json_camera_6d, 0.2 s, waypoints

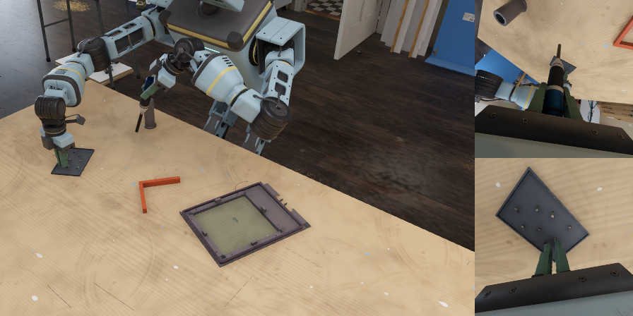R -575 14 1563, -4 81 59, 79 38 -47, 8. L -286 -208 1480, -70 51 49, 6 73 -68, 30. Base. Camera 989, 4 -80 -59
{"right": {"position": [-0.575, 0.014, 1.563], "rotation": [0.609, -0.452, 0.652, 0.793, 0.384, -0.474], "gripper": 0.008}, "left": {"position": [-0.286, -0.208, 1.480], "rotation": [0.708, 0.449, 0.545, 0.060, 0.731, -0.680], "gripper": 0.030}, "base": [0.000, 0.000, 0.000]}

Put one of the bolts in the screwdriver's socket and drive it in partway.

{"right": {"position": [-0.572, 0.020, 1.566], "rotation": [0.629, -0.442, 0.640, 0.776, 0.395, -0.491], "gripper": 0.009}, "left": {"position": [-0.285, -0.209, 1.480], "rotation": [0.706, 0.450, 0.546, 0.059, 0.731, -0.679], "gripper": 0.000}, "base": [0.000, 0.000, 0.000]}
